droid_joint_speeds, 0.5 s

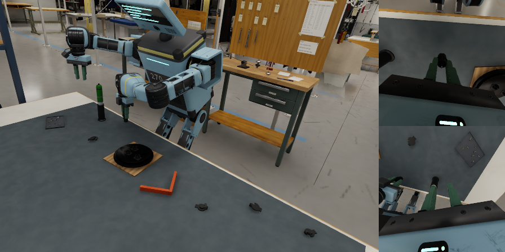R joints 121 59 -81 114 99 -102 26, 448 -289 1044, 0 0 -100, 51 -86 0, 29. L joints 102 0 -96 105 76 -88 -84, 328 -77 853, 0 1 -100, 18 98 1, 21. Torso joints 424. Base. Camera 1101 917 1466, -72 -51 -47, -61 78 10

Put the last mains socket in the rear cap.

[0.00, 0.00, 0.00, 0.00, 0.00, 0.00, 0.00, 0.74, 0.05, 0.00, 0.06, 0.02, 0.06, -0.05, 0.01, 1.00, 0.000, 0.000, 0.000, 0.000]
